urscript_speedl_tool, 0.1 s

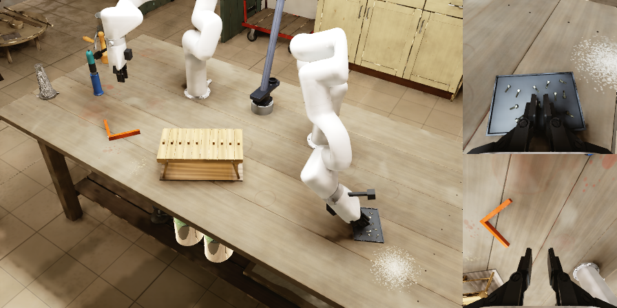R -460 927 1584, 0 100 0, 19 0 98, 24. L 441 1095 934, 71 69 -12, -17 0 -99, 10. Camera 1126, 0 65 76, 100 0 0

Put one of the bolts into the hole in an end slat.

speedl(in_tool([0.000, 0.000, 0.000, 0.00, 0.00, 0.00]), a=5) # right
rq_move(185) # right
speedl(in_tool([0.000, 0.000, 0.000, 0.00, 0.00, 0.00]), a=5) # left
rq_move(255) # left
